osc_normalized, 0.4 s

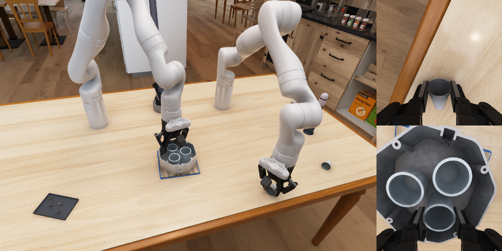R 379 -31 825, 0 0 -100, 16 -99 0, 43. L 647 266 794, 0 0 -100, -89 -45 0, 33. Camera 1028 -170 1438, -76 24 -61, 28 96 2

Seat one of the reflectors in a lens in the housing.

[0.000, 0.000, 0.000, 0.000, 0.000, 0.000, -0.25, 0.000, 0.000, 0.000, 0.000, 0.000, 0.000, 0.43]
